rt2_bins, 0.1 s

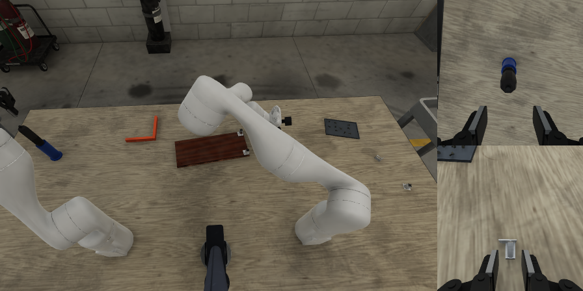R 420 -301 49, -10 -66 -74, -99 15 0, 26. L 419 667 286, 0 0 -100, 22 -98 0, 51. Camera -90 -4 813, 55 -3 -84, -5 -100 0

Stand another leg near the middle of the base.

0 127 127 126 128 128 128 178 128 128 128 128 128 128 104
